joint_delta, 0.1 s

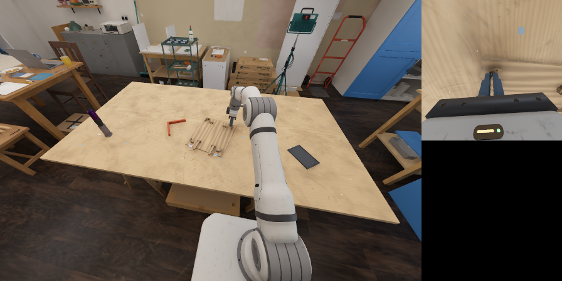R joints -12 59 56 4 67 -77, 747 159 40, -5 5 -100, -100 4 5, 6. Torso joints 405. Base. Head 10 48. Camera 1 164 675, 66 12 -74, 18 -98 0

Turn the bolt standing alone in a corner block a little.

R501495513503480602494 B500500500
